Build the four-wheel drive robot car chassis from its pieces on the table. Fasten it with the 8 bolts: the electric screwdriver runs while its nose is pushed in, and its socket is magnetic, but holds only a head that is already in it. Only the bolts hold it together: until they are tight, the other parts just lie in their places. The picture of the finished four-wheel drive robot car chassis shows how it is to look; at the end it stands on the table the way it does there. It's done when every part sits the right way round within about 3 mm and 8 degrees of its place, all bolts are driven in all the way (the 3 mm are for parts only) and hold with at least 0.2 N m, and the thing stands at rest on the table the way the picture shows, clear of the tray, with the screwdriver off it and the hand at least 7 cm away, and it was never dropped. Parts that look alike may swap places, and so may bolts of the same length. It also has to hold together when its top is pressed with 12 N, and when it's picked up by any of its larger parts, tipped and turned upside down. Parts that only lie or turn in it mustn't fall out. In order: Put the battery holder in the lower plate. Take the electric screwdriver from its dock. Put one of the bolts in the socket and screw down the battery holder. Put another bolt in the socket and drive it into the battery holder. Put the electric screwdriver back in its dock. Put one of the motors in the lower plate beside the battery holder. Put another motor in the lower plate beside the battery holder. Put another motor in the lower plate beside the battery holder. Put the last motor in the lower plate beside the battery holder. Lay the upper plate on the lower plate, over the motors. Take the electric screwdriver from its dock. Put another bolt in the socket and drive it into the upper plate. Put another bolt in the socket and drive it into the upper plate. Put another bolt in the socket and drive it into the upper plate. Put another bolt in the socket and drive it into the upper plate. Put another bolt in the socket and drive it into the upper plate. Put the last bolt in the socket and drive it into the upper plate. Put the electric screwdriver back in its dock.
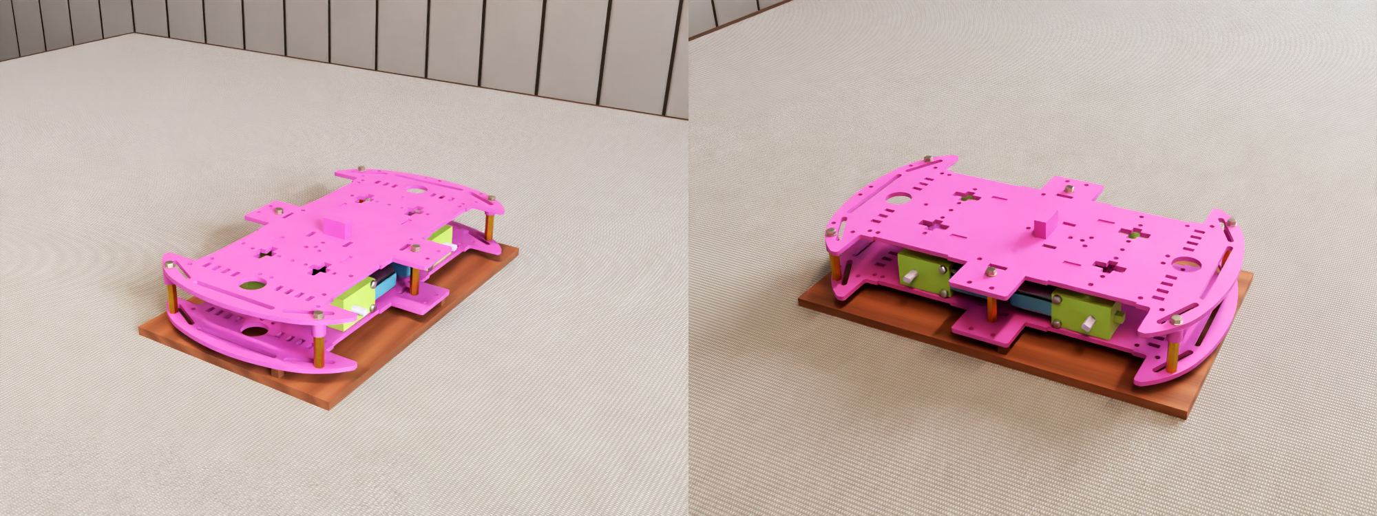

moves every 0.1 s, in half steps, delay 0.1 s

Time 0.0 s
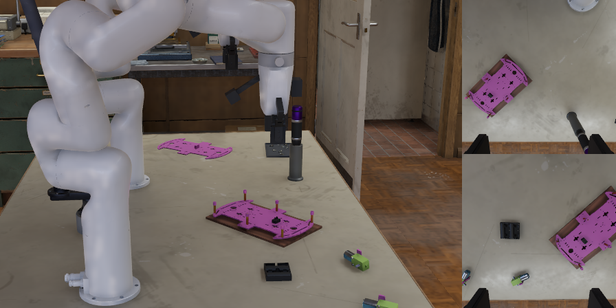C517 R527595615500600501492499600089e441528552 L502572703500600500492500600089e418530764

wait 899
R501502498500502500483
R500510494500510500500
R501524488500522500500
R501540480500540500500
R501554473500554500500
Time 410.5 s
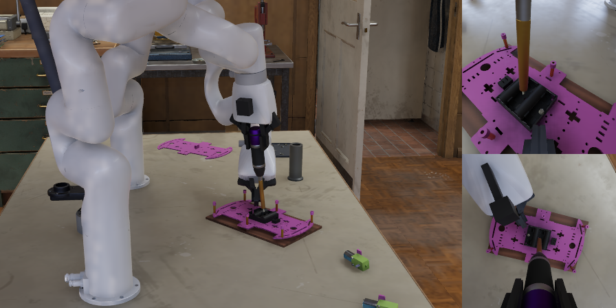C517 R519612655510599511588497453032e441525575 L520657676496564424400500506000e459534726

R500510500 L498510501
R499506502 L498508501
R501504502
R500504500
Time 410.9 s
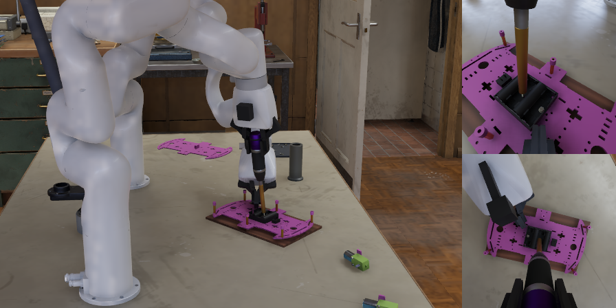C517 R519615655510599511588497453032e442525576 L520658676495564423400500506000e460534726

hold
R500500500
R498502499
hold
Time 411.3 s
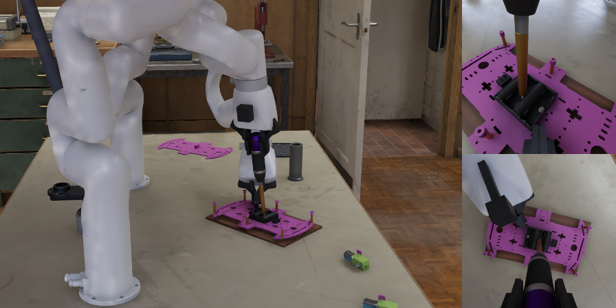C517 R519615655510599511588496453032e442525576 L520658676495564423400500506000e460534726

R497502497
hold
hold
R501502498
R499502498
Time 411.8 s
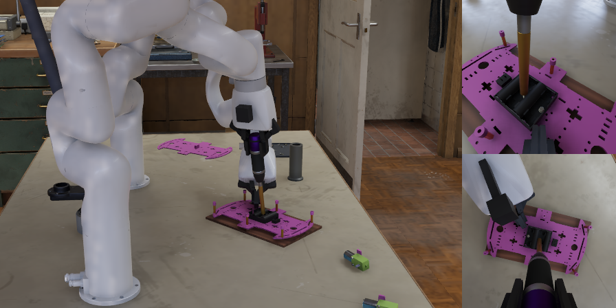C517 R518615655510599511588497453032e441525575 L520658676495564423400500506000e460534726

hold
R498500499
hold
hold
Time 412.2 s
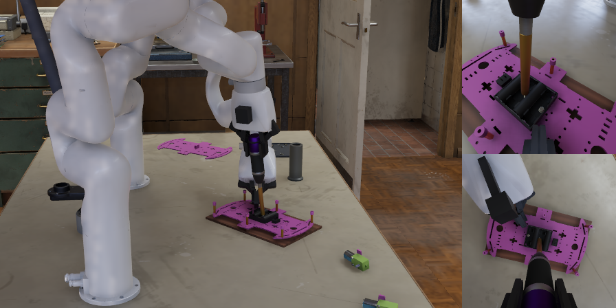C517 R518616655510599511588496453032e441525575 L520658676495564423400500506000e460534726

R501498502
R501498502499500502500
hold
R500498500
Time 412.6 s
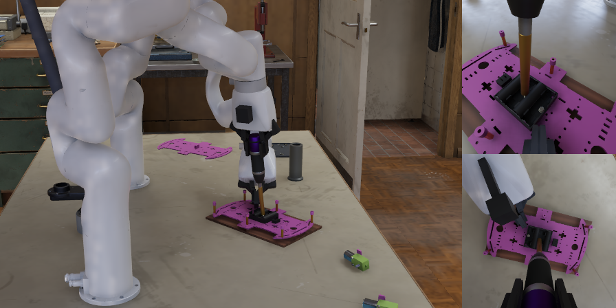C517 R518616655509599511588497453032e441525576 L520658676495564423400500507000e460534726

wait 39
R503498503499500504500
R510498509494500507500
R513498514492500508500
R514498516492500508500
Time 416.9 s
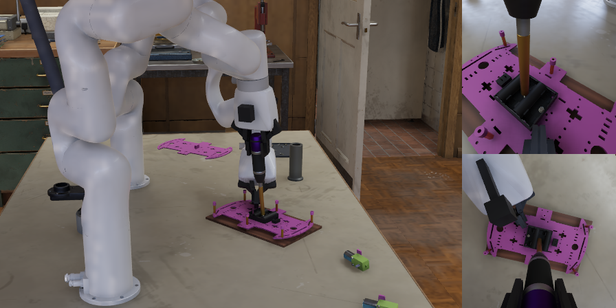C517 R520615656506599508588498453032e445526579 L520658676495564423400500507000e460534726

R514498516492500508500
R512498516492500508500
R511498513494500507500
R508498508497500505500
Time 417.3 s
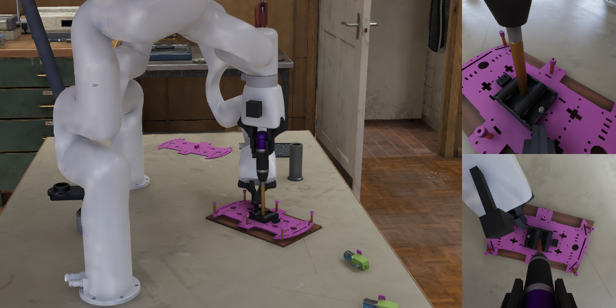C517 R523615660500600501588500453032e452527585 L520658676495564423400500506000e460534726

R505498505
hold
hold
hold
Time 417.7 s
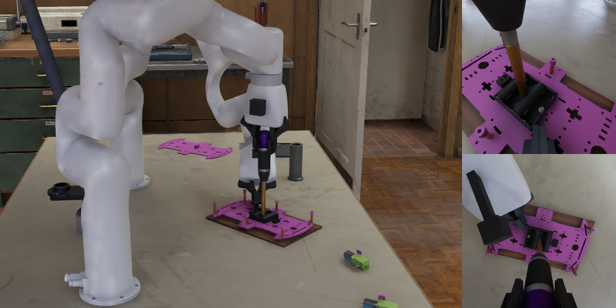C517 R524615661499600500588501453032e453528586 L520658676495564423400500507000e460534726

hold
hold
hold
hold
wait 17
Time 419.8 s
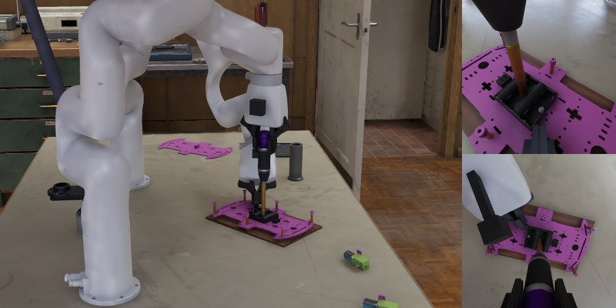C517 R523615661499600500588501453032e453528586 L520658676495564423400500506000e460534726

hold
hold
hold
hold
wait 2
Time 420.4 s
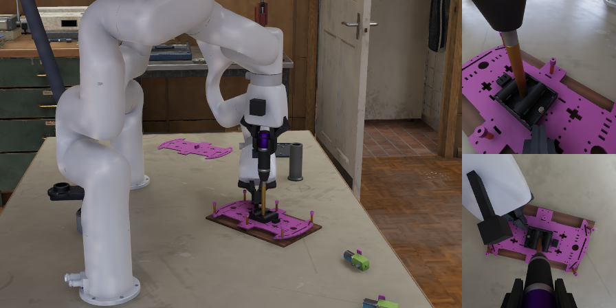C517 R523615661499600500588501453032e453527586 L520658676495564423400500506000e460534726

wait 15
R500502500
R498506499
R499508498
R499508498
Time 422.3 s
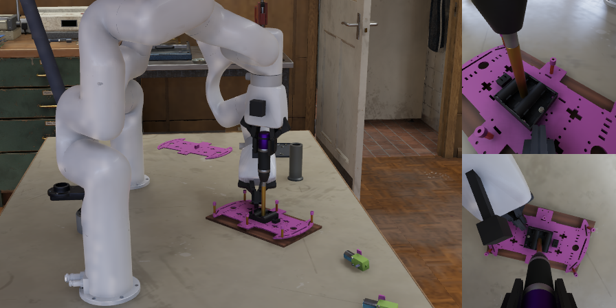C517 R523616660499600500588501453032e453527586 L520658676495564423400500506000e460534726

R497510497
R497510497
R497512497
R497512497
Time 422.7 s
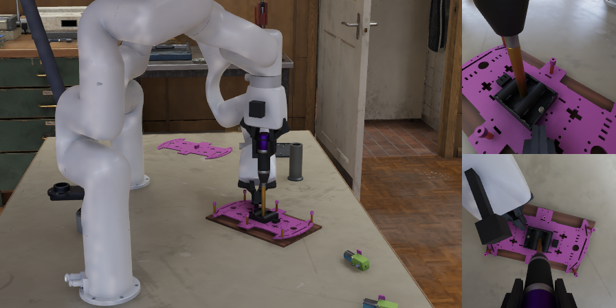C517 R523616660499600500588501453032e453527586 L520658676495564423400500506000e460534726

R497512497
R497512497
R497514497
hold
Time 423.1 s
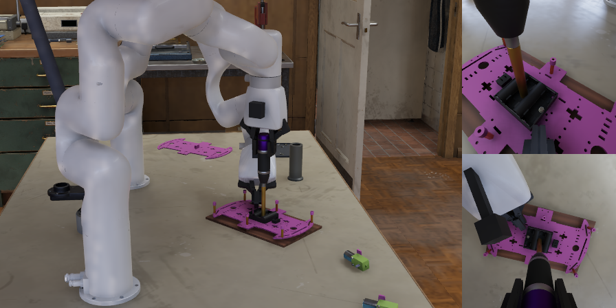C517 R523617660499600501588501453032e452527586 L520658676495564423400500506000e460534726

R497514497
hold
R497514497
R497514497
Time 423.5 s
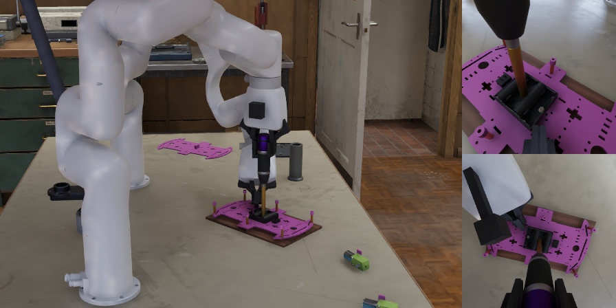C517 R523617660499600501588501453032e452527586 L520658676495564423400500506000e460534726

hold
R497514497
hold
R497516497
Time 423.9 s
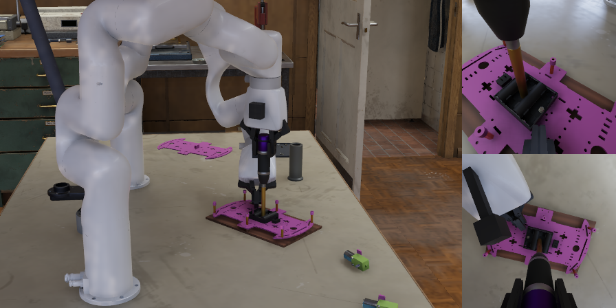C517 R523617660499600501588501453032e453527586 L520658676495564423400500506000e460534726

hold
hold
hold
hold
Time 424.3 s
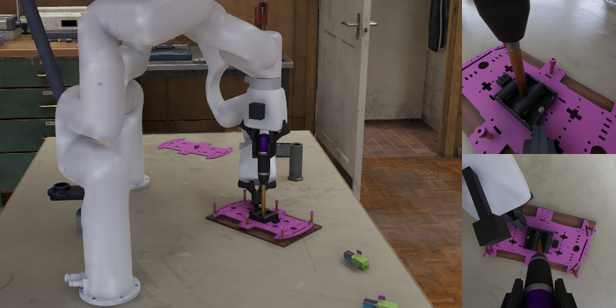C517 R523618660499600501588501453032e453527586 L520658676495564423400500506000e460534726

R497514497
hold
R497514497
hold
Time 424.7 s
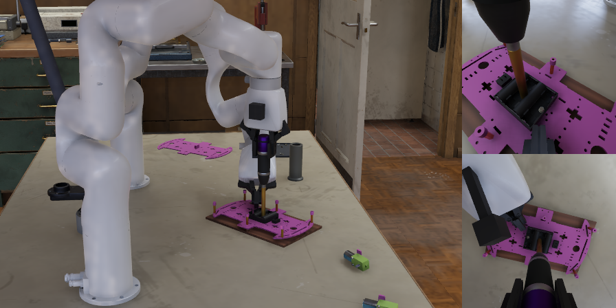C517 R523618660499600501588501453032e453527586 L520658676495564423400500506000e460534726

R497516497
hold
hold
hold
